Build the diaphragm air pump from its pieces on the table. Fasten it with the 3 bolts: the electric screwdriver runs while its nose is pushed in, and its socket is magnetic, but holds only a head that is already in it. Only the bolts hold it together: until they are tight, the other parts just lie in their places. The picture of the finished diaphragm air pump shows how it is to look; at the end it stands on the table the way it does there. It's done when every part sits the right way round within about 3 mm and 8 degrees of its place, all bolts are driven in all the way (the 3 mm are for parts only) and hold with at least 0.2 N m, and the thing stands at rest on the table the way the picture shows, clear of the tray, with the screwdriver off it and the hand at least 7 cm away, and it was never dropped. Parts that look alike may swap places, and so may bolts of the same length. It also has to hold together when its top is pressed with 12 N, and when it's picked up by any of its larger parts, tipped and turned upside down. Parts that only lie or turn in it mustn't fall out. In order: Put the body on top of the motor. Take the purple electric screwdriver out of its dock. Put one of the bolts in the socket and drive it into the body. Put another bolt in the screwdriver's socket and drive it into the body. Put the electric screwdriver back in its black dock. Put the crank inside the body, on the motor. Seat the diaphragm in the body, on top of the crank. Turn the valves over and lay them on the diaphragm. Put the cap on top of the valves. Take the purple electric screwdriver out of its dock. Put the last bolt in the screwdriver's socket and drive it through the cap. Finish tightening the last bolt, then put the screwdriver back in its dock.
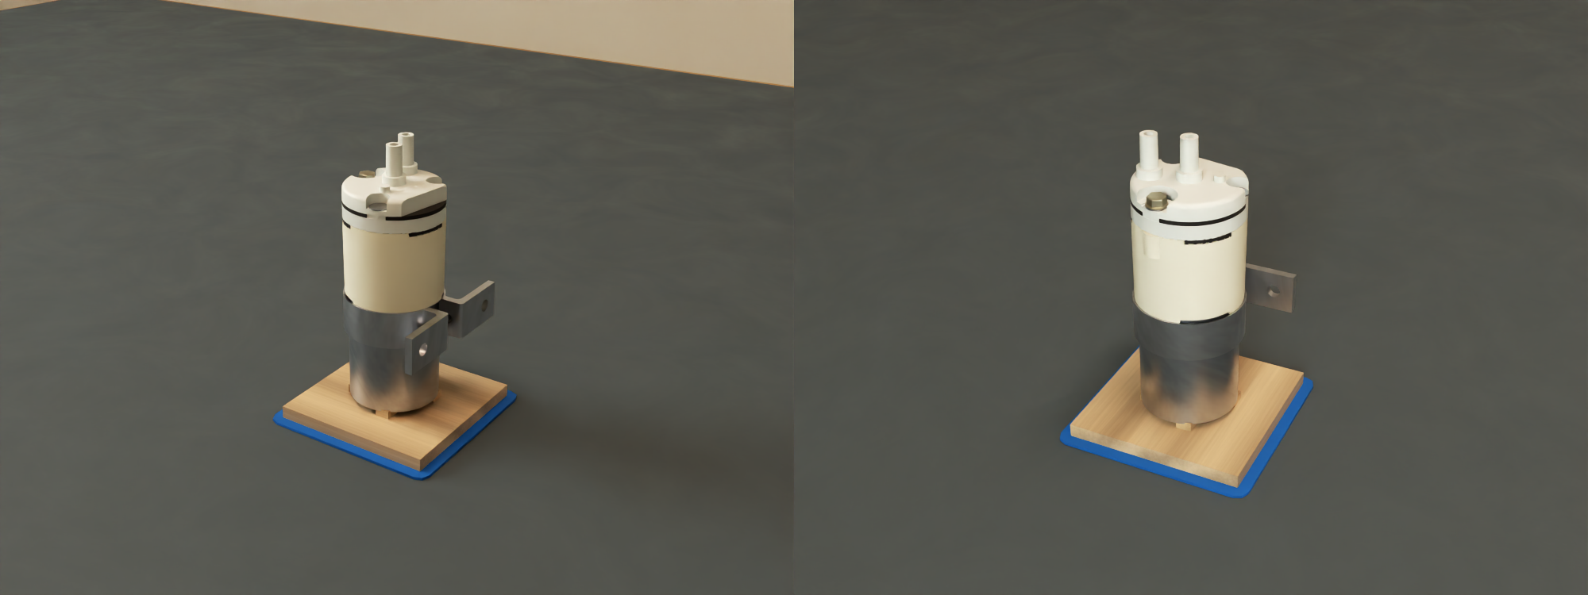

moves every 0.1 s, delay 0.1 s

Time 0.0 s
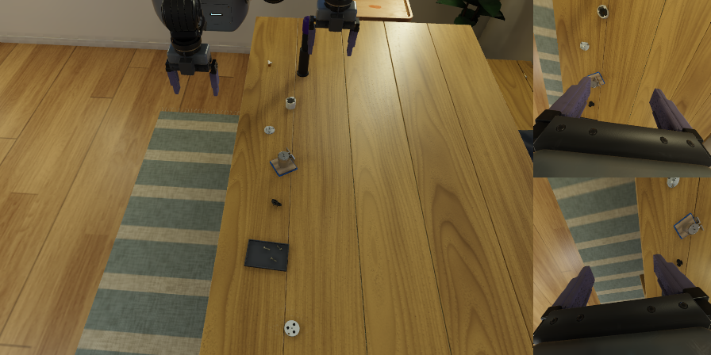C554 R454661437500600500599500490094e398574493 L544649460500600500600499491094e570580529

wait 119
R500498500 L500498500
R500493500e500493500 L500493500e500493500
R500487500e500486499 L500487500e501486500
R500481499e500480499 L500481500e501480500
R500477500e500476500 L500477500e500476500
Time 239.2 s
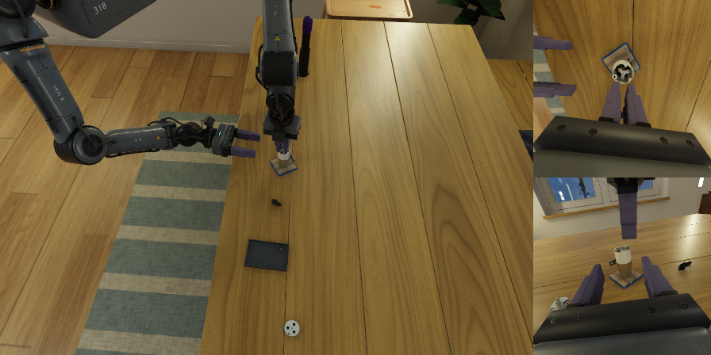C554 R493709430597503478478496403060e384670399 L512703421507600504595495470011e505603484

hold
hold
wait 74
R498496500 L500499500
R494489501 L500498500
R490480499501500501500 L500498499
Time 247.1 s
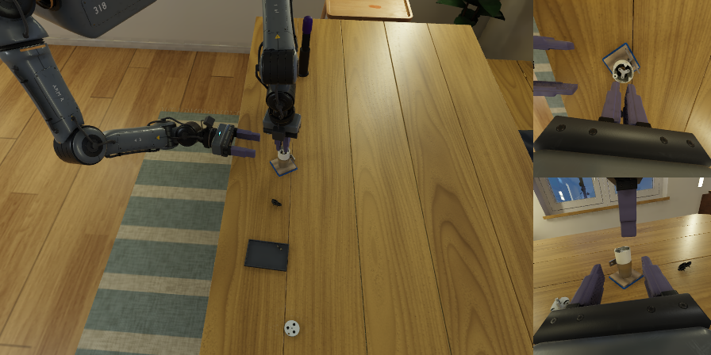C554 R493709430597503478478496403060e383670398 L512702421506600504595495470011e506603484

R487471495503499503500 L500497499
R484469487506497507500 L500496499
R481471478511496512500 L501496500
R481471472514495515500e475459443 L500496500
R482470470516495517500 L500496499
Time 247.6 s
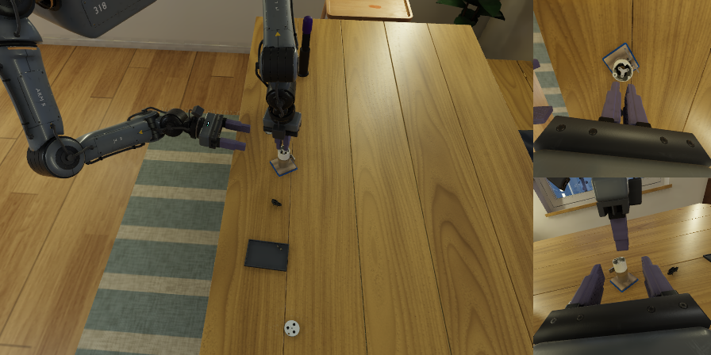C554 R485695425597516482481503402060e374661381 L512701421506600504595495470011e506602484

R483472471516496518500 L500496499e499492498
R482476474514496517500e476439455 L500497500
R483478476513497516500e482434460 L501497500e500493498
R483480476512498517500e487432468 L500497500
R484479475512499517500e489435478 L500496499
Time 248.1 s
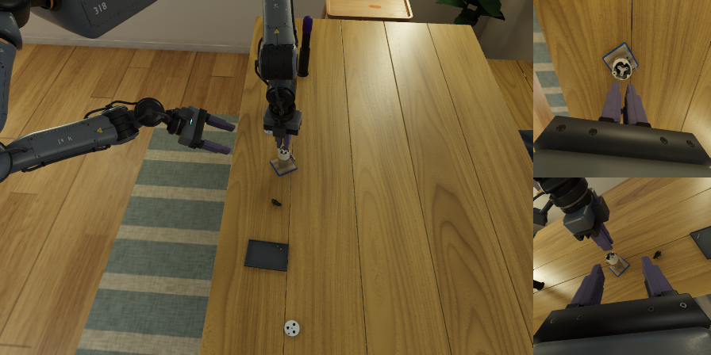C554 R475680410588548498484525405060e362630355 L512699421506600504595495471011e506599484

R482480473512500518500 L500498500
R480479471512500519500 L500497500
R479476468512501521500 L500497500
R478473468512502523500 L500497500
R478471468512502524500 L501496500
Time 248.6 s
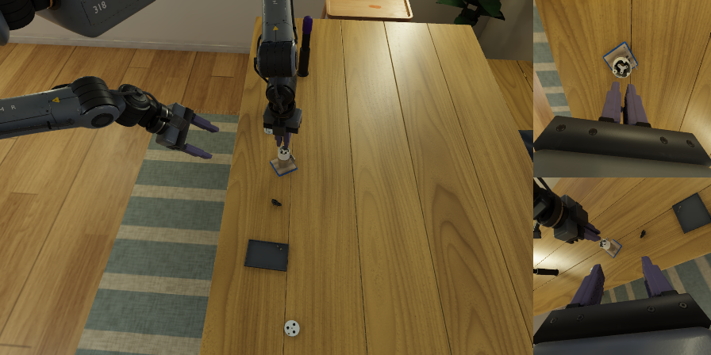C554 R465667395568572512474539412060e354603348 L512697420506600504595495470011e506597484

R478470468512503524500 L500496501
R479471470510503523500e510476498 L499496501
R484477477508502518500 L499497501
R490484485505502513500
R495492493 L500500501
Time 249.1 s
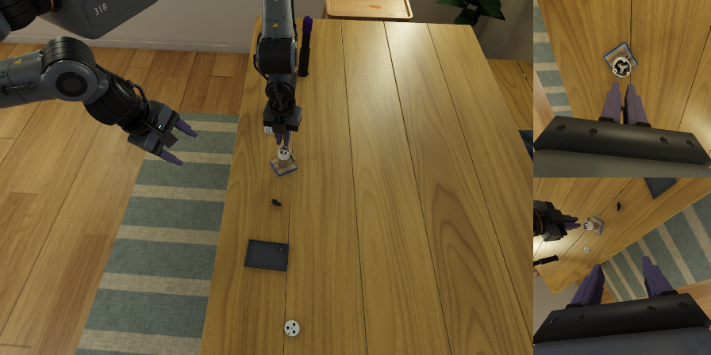C554 R453652379537590525454541421060e355591347 L512695421507600504595495470011e506596485

R499498498501500502500
hold
hold
B501501498
B504506488
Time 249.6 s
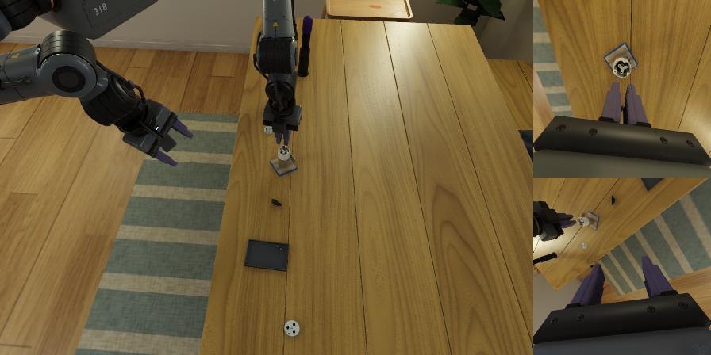C554 R452650378532591527451540422060e357589347 L512695421506600504595495470011e507596485

B510513470
B516520454
B519523446
B518523447
B514518457
